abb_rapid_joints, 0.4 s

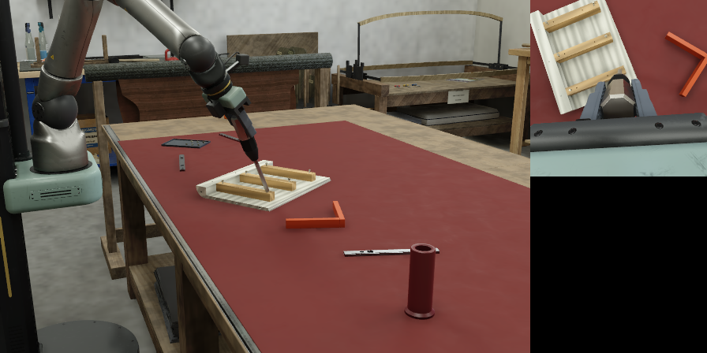R joints 55 24 -1 99 42 54 -98, 447 -383 197, 53 17 -83, 30 -95 -1, 33. Torso joints 429. Base. Camera -24 -1748 496, 34 90 -28, 93 -36 -2
MoveAbsJ [54.9,24.1,-0.8,99.5,41.6,53.7,-97.5], vmax, fine, tool0;
g_MoveTo 33.3;
Set_torso [429.1];
Set_base [0.0,0.0,0.0];

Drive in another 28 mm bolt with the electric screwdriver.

MoveAbsJ [54.7,22.6,-1.2,99.3,41.0,54.8,-95.9], vmax, fine, tool0;
g_MoveTo 1.5;
